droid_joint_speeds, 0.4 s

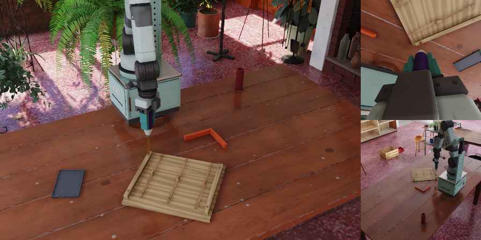R joints 23 24 6 141 -11 15 -41, 291 -123 172, 0 -1 -100, 56 -83 1, 35. Camera 1553 -698 1068, -73 42 -54, 48 88 2

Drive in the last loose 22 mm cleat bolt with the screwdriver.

[0.00, 0.00, 0.00, 0.00, 0.00, 0.00, 0.00, 0.73]
